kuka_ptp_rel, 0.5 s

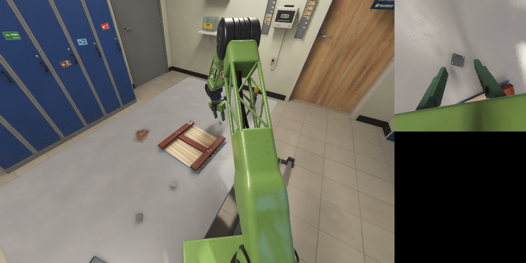R joints 0 49 94 -22 42 67, 917 -56 52, -4 -25 -97, -77 -61 19, 58. Torso joints 580. Base. Head -5 42. Camera 23 187 748, 74 -7 -67, -9 -100 0

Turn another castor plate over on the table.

PTP_REL {A1 -1.78, A2 0.49, A3 0.10, A4 -8.50, A5 2.13, A6 -23.56}
GRIP(63.6)
